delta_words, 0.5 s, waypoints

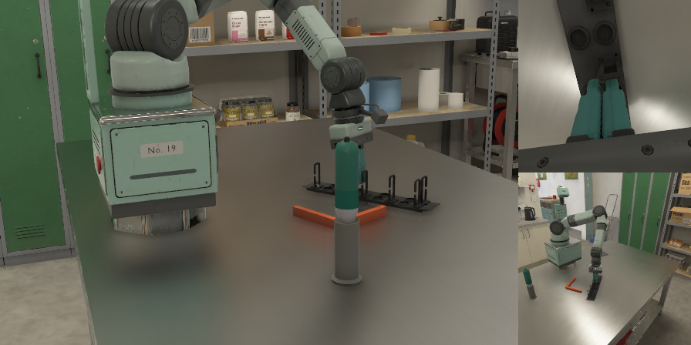R 200 407 1439, 13 99 -11, -64 0 -77, 6. Camera 449, -1 26 97, 100 3 0

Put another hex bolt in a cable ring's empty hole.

R right 1 down 10 near 2 tipaway 0 close 6
